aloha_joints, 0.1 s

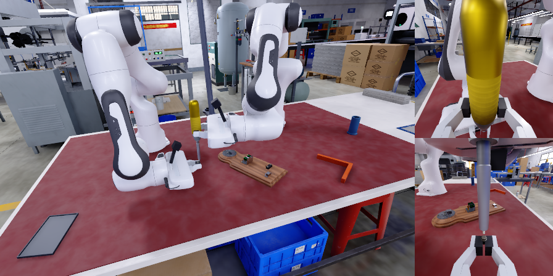R joints -18 35 11 136 80 86 10, 462 -201 94, 0 100 0, 100 0 0, 3. L joints 43 32 -4 112 112 78 35, 463 -190 231, -26 -96 2, -96 26 1, 33. Camera 1099 -320 519, -87 22 -44, 28 96 -6
[0.742, 0.551, -0.062, 1.956, 1.947, 1.361, 0.607, 0.42, -0.315, 0.614, 0.184, 2.380, 1.392, 1.494, 0.175, 0.03]

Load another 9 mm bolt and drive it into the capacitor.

[0.742, 0.561, -0.060, 1.950, 1.950, 1.362, 0.603, 0.00, -0.316, 0.613, 0.184, 2.380, 1.392, 1.494, 0.175, 0.08]
